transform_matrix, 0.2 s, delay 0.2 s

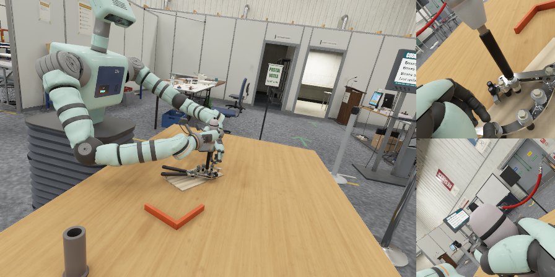R 599 -34 206, -10 99 10, 99 9 8, 0, tips 31 55 86, 16 28 62, 4 28 61. L 614 -11 43, -16 -16 -97, -71 70 0, 0, tips 15 -32 90, 16 -48 92, 5 -36 62. Base. Camera 739 -945 449, -16 94 -30, 97 21 14
right matrix: -0.072 0.993 -0.096 0.599 -0.112 0.088 0.990 -0.034 0.991 0.082 0.105 0.206; gripper: 0.000; thumb: 0.031 0.055 0.086; index: 0.016 0.028 0.062; middle: 0.004 0.028 0.061
left matrix: -0.683 -0.713 -0.156 0.614 -0.695 0.701 -0.158 -0.011 0.222 0.001 -0.975 0.043; gripper: 0.000; thumb: 0.015 -0.032 0.090; index: 0.016 -0.048 0.092; middle: 0.005 -0.036 0.062
base: 0.000 0.000 0.000

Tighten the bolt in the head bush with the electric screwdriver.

right matrix: -0.069 0.993 -0.095 0.600 -0.117 0.087 0.989 -0.034 0.991 0.080 0.110 0.203; thumb: 0.029 0.063 0.080; index: 0.018 0.036 0.043; middle: 0.004 0.039 0.046
left matrix: -0.683 -0.713 -0.157 0.614 -0.696 0.701 -0.158 -0.011 0.223 0.001 -0.975 0.043; gripper: 0.001; index: 0.015 -0.047 0.092
